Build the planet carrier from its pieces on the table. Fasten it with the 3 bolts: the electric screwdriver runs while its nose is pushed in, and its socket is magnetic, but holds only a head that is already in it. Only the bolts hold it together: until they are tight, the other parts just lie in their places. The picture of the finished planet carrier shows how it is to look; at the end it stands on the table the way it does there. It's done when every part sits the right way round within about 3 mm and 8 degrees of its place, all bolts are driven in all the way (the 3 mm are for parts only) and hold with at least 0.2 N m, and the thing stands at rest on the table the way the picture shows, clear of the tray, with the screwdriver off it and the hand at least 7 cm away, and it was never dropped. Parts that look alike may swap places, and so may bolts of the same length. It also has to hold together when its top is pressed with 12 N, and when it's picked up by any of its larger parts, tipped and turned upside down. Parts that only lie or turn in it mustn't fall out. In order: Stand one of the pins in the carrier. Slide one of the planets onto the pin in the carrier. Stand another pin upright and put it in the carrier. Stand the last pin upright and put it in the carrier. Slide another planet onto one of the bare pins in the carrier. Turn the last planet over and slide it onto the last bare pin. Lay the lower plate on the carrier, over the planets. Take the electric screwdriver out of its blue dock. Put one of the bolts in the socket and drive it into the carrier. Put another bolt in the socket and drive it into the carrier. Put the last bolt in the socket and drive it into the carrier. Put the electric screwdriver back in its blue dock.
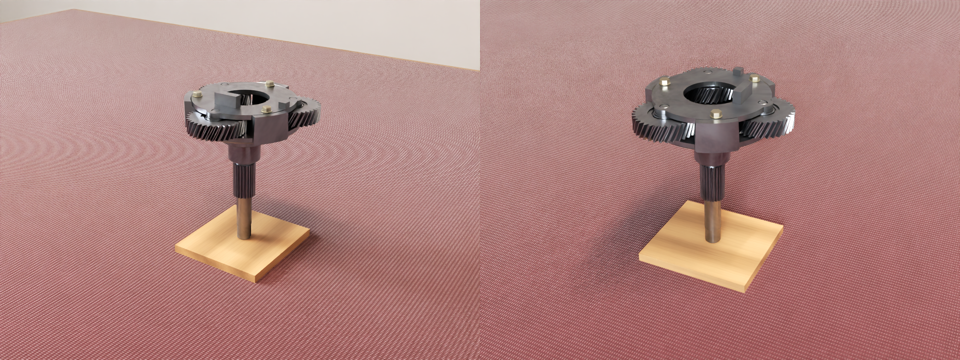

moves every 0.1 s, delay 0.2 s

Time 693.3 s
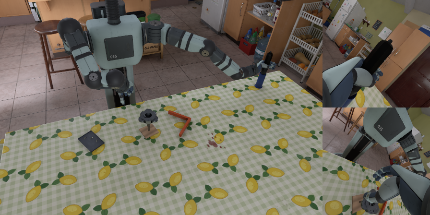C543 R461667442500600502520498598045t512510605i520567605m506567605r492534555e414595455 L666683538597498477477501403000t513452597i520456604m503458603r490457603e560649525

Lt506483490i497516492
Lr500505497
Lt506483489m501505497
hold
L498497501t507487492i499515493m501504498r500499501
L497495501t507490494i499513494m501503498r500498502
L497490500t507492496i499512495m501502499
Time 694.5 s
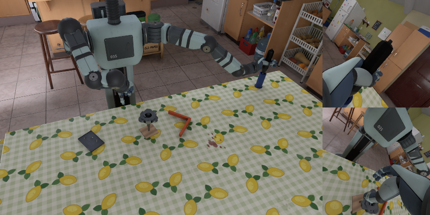C543 R461667442500600502520498598045t512510605i520567605m506567605r492534555e413595455 L666676538597498476476501403000t512453598i519455604m503457603r490458602e560640525

L497463500t506495498
L497462500
L497463500e495474498
Re502500498 L497464500
L498470501
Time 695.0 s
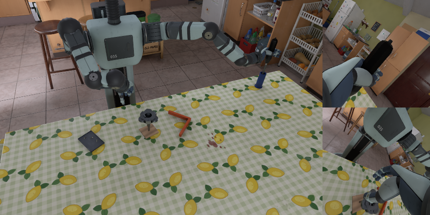C543 R461667442500600502520498598045t512510605i520567605m506567605r492534555e413595455 L665659538597498476476501403000t512453598i519455604m503457603r490458602e559623526

L498478501t507495499
L498489502
Lt507495498
L498497500m500501500
L498497500
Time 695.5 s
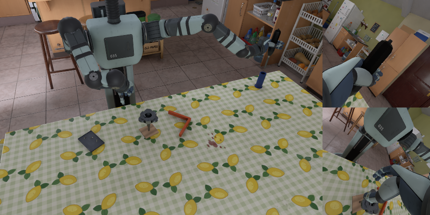C543 R461667442500600502520498598045t512510605i520567605m506567605r492534555e414595456 L665650538597498476476501403000t513453599i519455604m503457603r490458602e558615526

hold
Lr500499500
hold
Lt508495498
Lr500501500
Lr500501500
hold
hold
Lt508494498
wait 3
Lt508494497
hold
hold
L498498501501500501500
hold
hold
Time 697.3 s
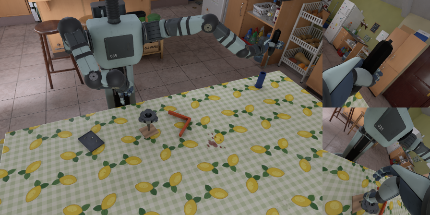C543 R461667442500600502520498598045t512510605i520567605m506567605r492534555e414595456 L665650538597498476476501403000t513453598i519455604m503457603r489458602e557615526

hold
hold
hold
hold
hold
hold
hold
hold
hold
hold
Lr500499500
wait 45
Rt500498500i499504501m499495498
Rt500491501i497511501m498482489
Rt500484500i495517500m499472474
Rt500482498i495517497m500477466
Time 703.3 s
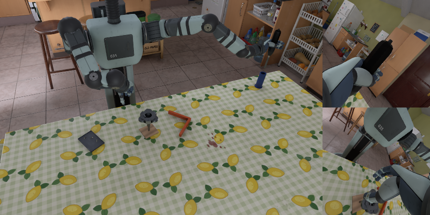C543 R461667442500600502520498598046t512508605i519572606m505560602r492534555e414595456 L665650538597499476476501403000t513453598i519455604m503457603r489457603e557615526

Ri495511497m501487473
hold
Rm500498494
Rm500500495
hold
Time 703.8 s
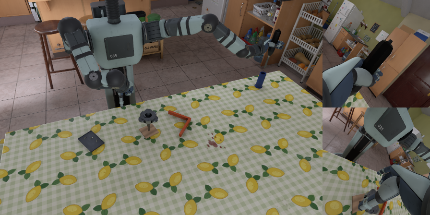C543 R461667442500600502520498598060t512490603i512589604m505536566r492534555e414595456 L665650538597499476476501403000t513453598i519455604m503457603r489457603e557615526

hold
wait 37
Rt500504501i500495502
R497501500500501500500t500508500i500490500
R495503500500503500500t500511497i500488496
R492507498501506500500t500512491i500489490 L498497501500500500500
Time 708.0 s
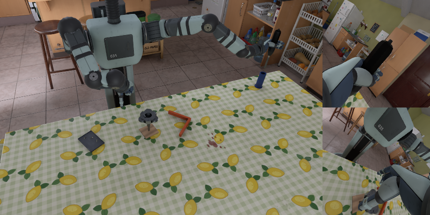C543 R461667442500600502520498598055t512493604i512584605m505537563r492534555e414595456 L665650538597499476476501403000t513453598i519455604m503457603r489457603e557615526

R488510496501510501500t500511488i500491487
R486512494501512501500t501510490i501491491
R485513493501514501500t501510494i501490496
R485514493502514502500t501510497i501490499
R484515493502514502500t501509499i501489500
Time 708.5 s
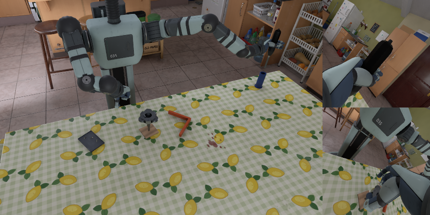C543 R456673439499600504538497592028t513511592i513566592m505537563r492534555e412594455 L665650538597498476476501403000t513453598i519455604m503457603r489457603e557615526

R484516493502515501500t501510500i501489500 Lr500501500
R485515493501515501500i501495500
R485515493501514502500i501495500
R484515494501514502500t500505500
R484515494502515501500t500497499i501495498m500500499
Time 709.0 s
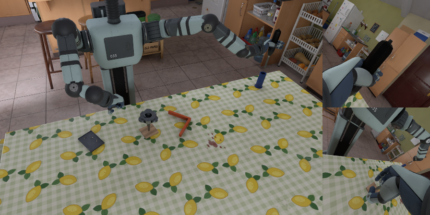C543 R448681435497600508562496579009t514524591i515554592m505537562r492534555e409595453 L665650538597498476476501403000t513453598i519455604m503457603r489457603e558616526

R484514493502515501500t501505496i502489495m500500497r500500498
R485514493501514501500t502513492i503484490
R485513493501514502500t502516492i503486491m500500497r500500497
R484514493502515502500t499495503i498509505m501500500r500500499
R483516493502516502500t499495504m500500502r500500502
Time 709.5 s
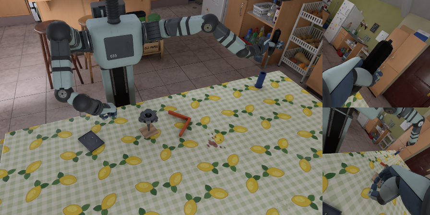C543 R441689431497599512581496559000t516532586i517542586m505537559r492534553e404597451 L665650538597498476476501403000t513453598i519455604m503457603r489457603e558616526

R481518492502517502500
R480518491502519502500m500500502
R479520490502520502500
R478523490502522502500m500500501
R479524490502521502500
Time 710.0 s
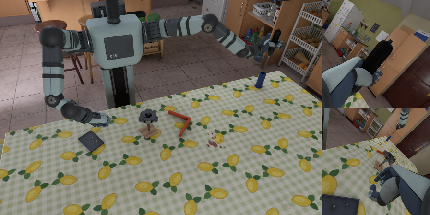C543 R432699426497598517596498529004t515527590i515552592m505536562r492534555e397601447 L665650538597498476476501403000t513453598i519455604m503457603r489457603e558616526

R481525491502519502500
R486525493501514501500
R490525496500509501500
R495520498
R497513500500501500500
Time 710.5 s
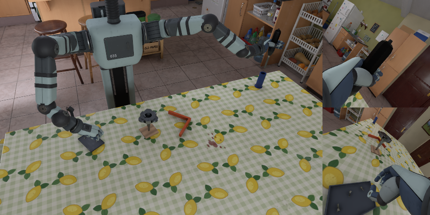C543 R423713421500598521600500499005t515527590i515552592m505536562r492534555e391609443 L665650538597498476476501403000t513453598i519455604m503457603r489457603e558616526

R499506500
hold
hold
R498499501
hold
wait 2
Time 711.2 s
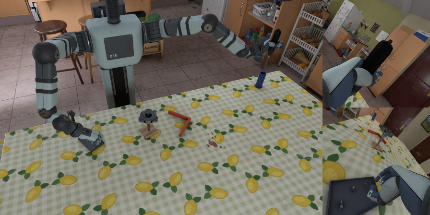C543 R423717421500598521600500498005t515527590i515552592m505536562r492534555e390613442 L665650538597498476476501403000t513453598i519455604m503457603r489457603e558616526

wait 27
R499500501
R499501502
R499502504
R498503505
R498504504
R499504504
R499504504
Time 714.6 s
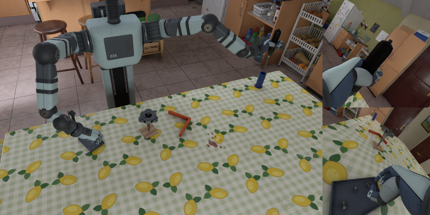C543 R423718422500598521600500498005t515527590i515552592m505536562r492534555e391613441 L665650538597498476476501403000t513453598i519455604m503457603r489457603e558616526

R499504504
R498504503
R498504503
R498505502
R499505501
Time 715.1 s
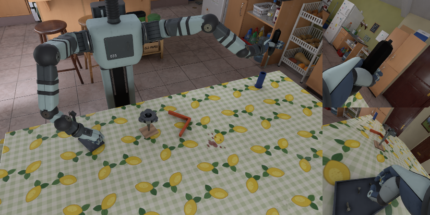C543 R423720424500598521600500498005t515527590i515552592m505536562r492534555e391614441 L665650538597498476476501403000t513453598i519455604m503457603r489457603e558616526

R499504500
R498503500
R498502500
hold
R499500501
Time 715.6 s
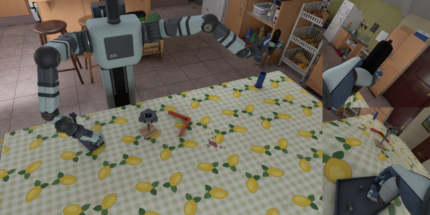C543 R423723424500598521600500498005t515527590i515552592m505536562r492534555e391616440 L665650538597498476476501403000t513453598i519455604m503457603r489457603e558616526

hold
R499501501 Lr500501500
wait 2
R498501501
hold
R499500501 Lr500499500
hold
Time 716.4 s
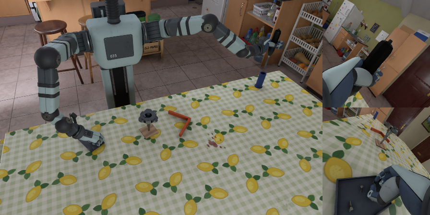C543 R423723424500598521600500498005t515527590i515552592m505536562r492534555e391617440 L665650538597498476476501403000t513453598i519455604m503457603r489457603e558616526

Lr501500500
Lr501502499
Ri500501500
Lr500501500
Lr499499501
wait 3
Lr501501499
hold
R498500501i499501500
R497500501
hold
R497501501 Lr500499500
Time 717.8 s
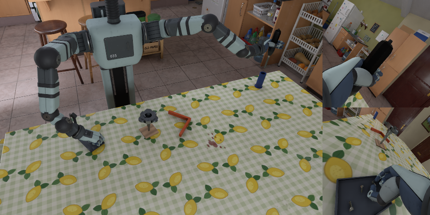C543 R423723424500598521600500498005t515527590i515552592m505537562r492534555e391617440 L665650538597498476476501403000t513453598i519455604m503457603r490458602e558616526

hold
R497501501
Ri500499500
R497501500
Rt500499501
hold
R498501501
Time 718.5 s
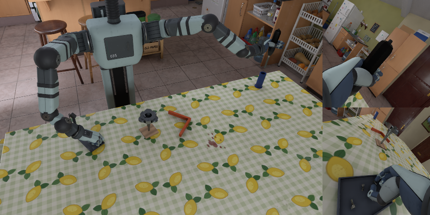C543 R422723424500598521600500498004t515528590i515552591m505537562r492534555e391617440 L665650538597498476476501403000t513453598i519455604m503457603r490457602e558616526

Rt500502499i500497499m500500499r500500499
Rt500504498i501496498m500500497r500500497
hold
Ri500497499m500500497
Rt500502500i500498500m500500497r500500498
R499500501r500500498
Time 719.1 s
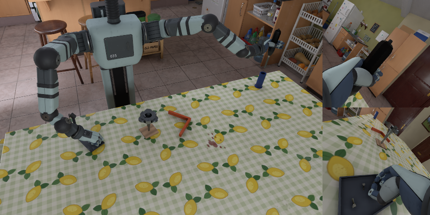C543 R422724424500598521600500498000t515531588i516548589m505536559r492534552e391617440 L665650538597498476476501403000t513453598i519455604m503457603r490457602e558616526

R499501501t500502500i500498500m500500497r500500498
Rr500500498
Rt500502500i500498500m500500498r500500498
Rm500500498r500501498 Lr500499500
Rt500502500
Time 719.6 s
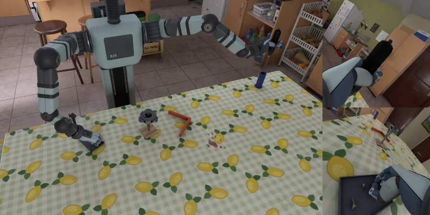C543 R422724424500598521600500498000t515533588i516546589m505537555r492534549e391617440 L665650538597498476476501403000t513453598i519455604m503457603r490457602e558616526

Ri500498500m500501498r500501499
Rr500501499
Rt500502500
Rt500503500
hold
Ri500498499
hold
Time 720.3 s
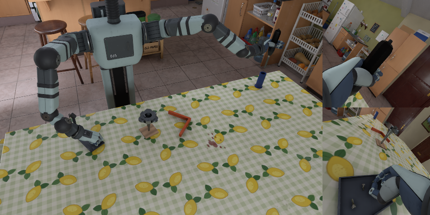C543 R422724424500598521600500498000t515534589i516545590m505538553r492536547e391617440 L665650538597498476476501403000t513453598i519455604m503457603r490456602e558616526

R498501500
hold
Ri500497499
hold
hold
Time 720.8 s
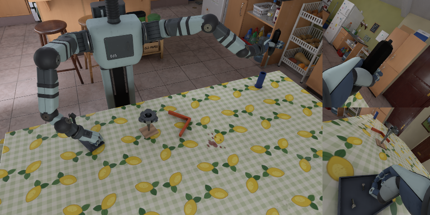C543 R422724424500598521600500498000t515534589i516545591m505538553r492536547e390617440 L665650538597498476476501403000t513453598i519455604m503457603r490456602e558616526

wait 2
R499501501
R499500501
hold
R499498500
R499496500t501503499i501496498
R498493500
R498492501
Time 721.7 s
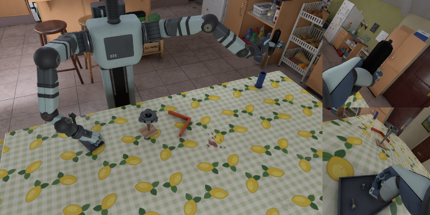C543 R422723424500598521600500498000t515534589i516545591m505537553r492536547e391617440 L665650538597498476476501403000t513453598i519455604m503457603r490456602e558616526

R498493501t500504498
R498496501
hold
hold
hold
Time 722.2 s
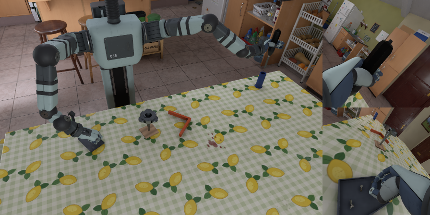C543 R422720424500598521600500498000t515534589i516545591m505537553r492536547e390614441 L665650538597498476476501403000t513453598i519455604m503457603r490456602e558616526

hold
hold
Lr500499501
hold
hold
Lr500502499
hold
hold
Lr499500500
Lr499499501
hold
Lr500501500
Lr501503499
hold
Lr500501500
Lr500499501
hold
hold
hold
Lr500501499
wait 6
Rt501504498
hold
hold
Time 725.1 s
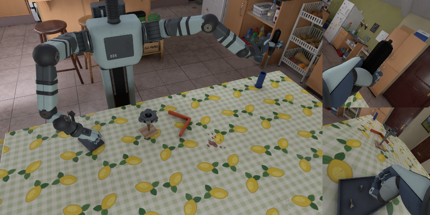C543 R422720424500598521600500498000t515534589i516545591m505537553r492536547e390614441 L665650538597498476476501403000t513453598i519455604m503457603r490457603e558616526

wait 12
R499499500 L497498500
R499498501501501499500 L495498497501501503500
R499496502503501499500 L491498493502502506500
R499494503507501498500 L485498487503504509500
R500492504510502497500 L481498481504506513500
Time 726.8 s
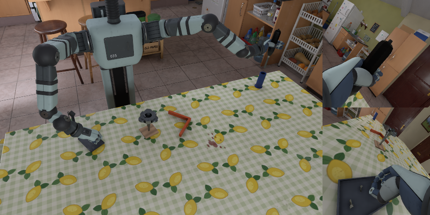C543 R422720424501598522600500497000t515534589i516545591m505537553r492536547e390614441 L664650537597501475475501403000t513453598i519455604m503457603r490457603e556613526

R500492505512502496500 L478497476505507516500
R500492505513502495500 L477497474506507517500
R501492505514503495500 L477498474506507517500
R501492505514503496500 L477498475506508517500
R501491506514503496500 L476499475506509517500
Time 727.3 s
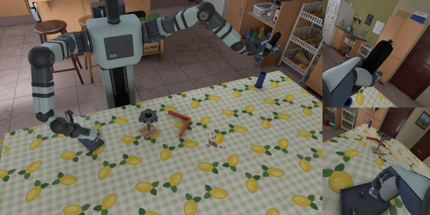C543 R422716427508591541600495493000t515534589i516545591m505537553r492536547e383619440 L654651525590528466464501407000t513453598i519455604m503457603r490457603e548597524

R501490506514503495500 L474499475506510516500
R500491505514503495500 L472499475506511515500
R500492505514502495500 L471499476507512514500
R501492506514502496500 L471499477507512514500
R501492506514503496500 L471498478506512514500e483486499
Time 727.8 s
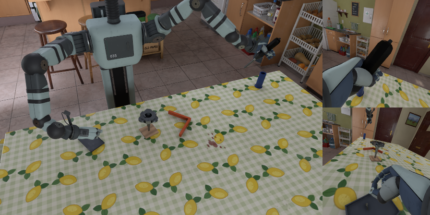C543 R424711430517576563598490486000t515534589i516545591m505537553r492536547e374627440 L641653510571555456448499415000t513453598i519455604m503457603r490457603e538586525

R501492506514503495500 L471498478506512514500
R500492506514503495500 L470498478507513513500
R500492506514503495500 L469497478506514513500
R501492506514503496500 L468497479506514512500
R501492507514502496500 L467498481506514512500
